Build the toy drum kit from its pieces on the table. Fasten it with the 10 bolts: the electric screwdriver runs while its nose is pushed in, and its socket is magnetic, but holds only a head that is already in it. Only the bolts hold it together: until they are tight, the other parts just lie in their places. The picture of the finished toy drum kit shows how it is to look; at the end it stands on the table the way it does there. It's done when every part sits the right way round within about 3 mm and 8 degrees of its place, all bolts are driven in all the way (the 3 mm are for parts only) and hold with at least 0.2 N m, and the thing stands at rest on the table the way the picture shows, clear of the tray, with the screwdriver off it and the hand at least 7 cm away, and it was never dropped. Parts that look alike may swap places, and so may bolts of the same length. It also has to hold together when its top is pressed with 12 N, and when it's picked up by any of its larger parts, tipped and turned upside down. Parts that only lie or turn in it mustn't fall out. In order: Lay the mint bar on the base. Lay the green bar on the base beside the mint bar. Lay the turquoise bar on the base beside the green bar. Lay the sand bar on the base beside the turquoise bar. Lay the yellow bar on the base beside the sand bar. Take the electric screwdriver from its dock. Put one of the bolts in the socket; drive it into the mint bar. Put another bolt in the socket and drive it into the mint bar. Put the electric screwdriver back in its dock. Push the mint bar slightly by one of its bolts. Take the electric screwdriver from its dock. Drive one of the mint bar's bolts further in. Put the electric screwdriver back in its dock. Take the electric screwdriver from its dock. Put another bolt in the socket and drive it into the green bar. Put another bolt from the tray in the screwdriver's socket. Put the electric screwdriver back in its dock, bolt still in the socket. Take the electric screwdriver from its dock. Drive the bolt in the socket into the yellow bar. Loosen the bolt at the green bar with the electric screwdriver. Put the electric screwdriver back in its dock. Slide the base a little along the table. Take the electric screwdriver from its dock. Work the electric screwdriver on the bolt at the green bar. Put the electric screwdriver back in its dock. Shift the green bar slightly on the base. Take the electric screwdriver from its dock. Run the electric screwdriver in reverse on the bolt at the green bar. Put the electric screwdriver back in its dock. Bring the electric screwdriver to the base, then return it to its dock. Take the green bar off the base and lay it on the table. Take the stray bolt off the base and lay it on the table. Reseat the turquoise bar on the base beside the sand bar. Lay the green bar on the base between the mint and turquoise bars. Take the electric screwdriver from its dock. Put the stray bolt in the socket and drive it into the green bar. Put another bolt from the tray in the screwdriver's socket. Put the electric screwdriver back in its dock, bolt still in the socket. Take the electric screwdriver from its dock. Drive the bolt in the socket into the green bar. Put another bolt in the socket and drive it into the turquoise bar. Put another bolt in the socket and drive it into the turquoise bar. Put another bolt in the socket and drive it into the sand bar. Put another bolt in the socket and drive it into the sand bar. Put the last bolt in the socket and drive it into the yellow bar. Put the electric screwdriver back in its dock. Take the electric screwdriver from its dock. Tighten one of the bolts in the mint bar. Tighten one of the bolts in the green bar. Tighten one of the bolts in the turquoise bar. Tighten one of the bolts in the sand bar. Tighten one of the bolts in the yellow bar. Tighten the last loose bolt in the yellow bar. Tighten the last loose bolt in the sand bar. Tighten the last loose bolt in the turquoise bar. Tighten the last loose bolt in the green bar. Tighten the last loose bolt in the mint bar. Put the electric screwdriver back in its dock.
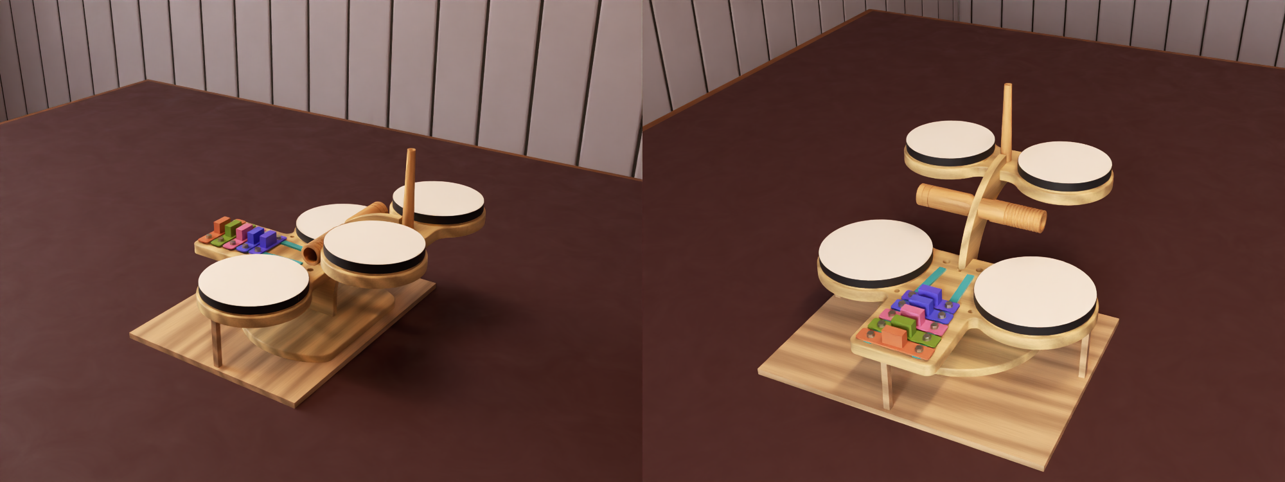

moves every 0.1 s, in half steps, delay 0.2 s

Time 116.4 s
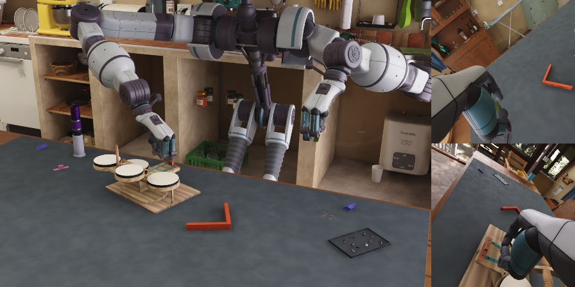C521 R454671648500600500569500428000t524550633i528567635m509554583e372569748 L568627586500600500554500584011t524464633i526419635m509446593e673607670

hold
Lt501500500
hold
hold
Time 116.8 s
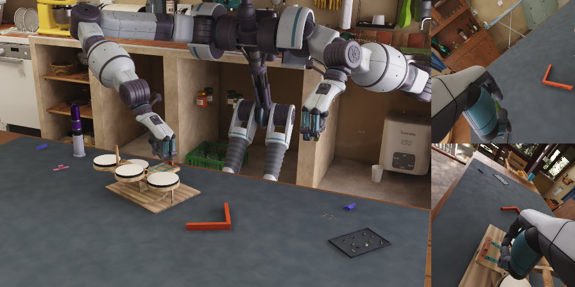C521 R454671648500600500569500428000t524550633i528567635m509554583e372569748 L568627586500600500554500584011t524464633i526419635m509446593e673607670

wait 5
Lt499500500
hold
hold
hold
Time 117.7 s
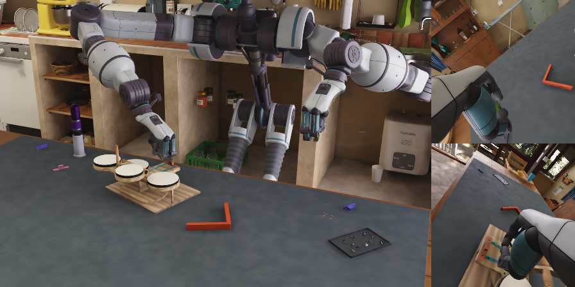C521 R454671648500600500569500428000t524550633i528567635m509554583e372569748 L568627586500600500554500584011t524464633i526419635m509446593e673607670

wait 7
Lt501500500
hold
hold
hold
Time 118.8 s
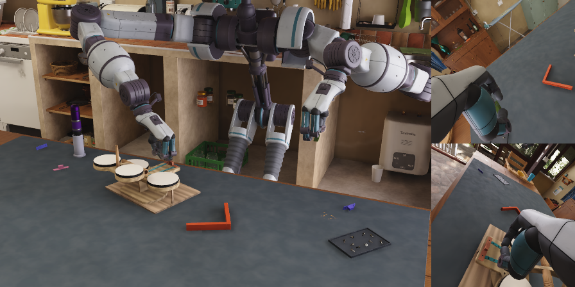C521 R454671648500600500569500428000t524550633i528567635m509554583e372569748 L568627586500600500554500584011t525464633i526419635m509446593e673607670

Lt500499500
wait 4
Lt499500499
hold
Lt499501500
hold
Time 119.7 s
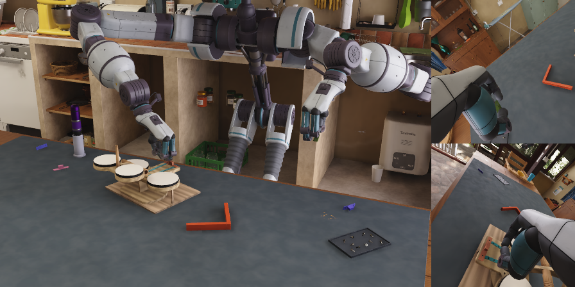C521 R454671648500600500569500428000t524550633i528567635m509554583e372569748 L568627586500600500554500584010t524464632i526419635m509446593e673607670

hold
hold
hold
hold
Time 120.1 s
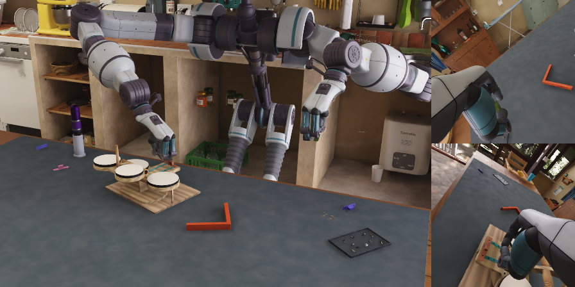C521 R454671648500600500569500428000t524550633i528567635m509554583e372569748 L568627586500600500554500584011t524464633i526419635m509446593e673607670

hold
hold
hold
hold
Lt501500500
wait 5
